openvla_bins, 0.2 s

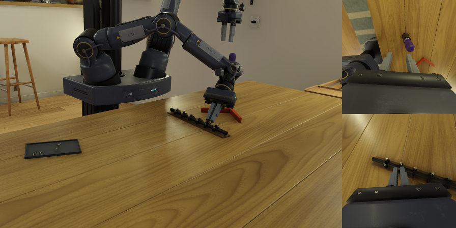R 143 16 1180, -41 80 -44, -87 -20 44, 6. L 261 -350 1532, -6 95 30, 58 28 -76, 38. Base. Camera 397, 5 -95 -30

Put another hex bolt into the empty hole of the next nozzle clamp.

128 128 129 128 128 128 0 128 128 128 128 128 128 89 128 128 128
